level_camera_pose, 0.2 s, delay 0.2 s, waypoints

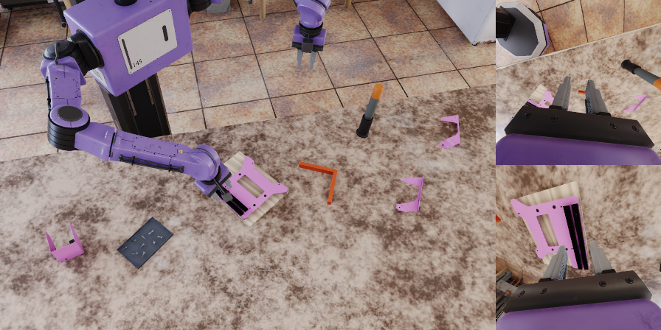R -84 1068 651, 18 97 18, -68 26 -68, 44. L 185 884 1019, 1 100 0, 97 -1 -23, 30. Base. Camera 1932, 0 82 57, 100 0 0
R479767413518597518432526432044 L546721505501600500597499477030 B500500500

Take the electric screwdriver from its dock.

R478767412518597518432526431044 L546721504 B501500498
